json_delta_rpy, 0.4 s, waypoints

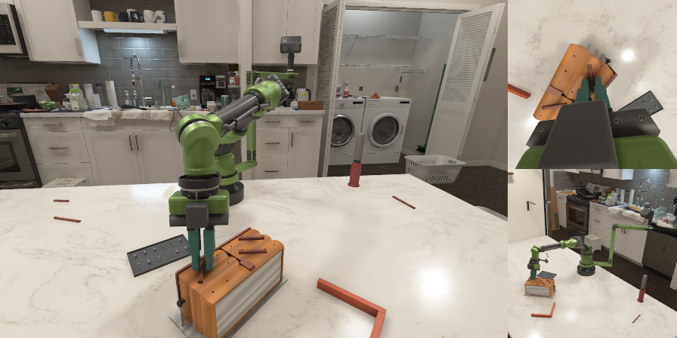R 341 -375 121, 12 -13 -98, -74 -67 0, 13. Camera 634 -599 417, -59 74 -33, 78 62 0

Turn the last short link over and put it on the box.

{"arm": {"position": {"x": -14.7, "y": 2.2, "z": 28.3}, "rotation": {"roll": 0.0, "pitch": 0.0, "yaw": -1.4}, "grip": 0.30}}
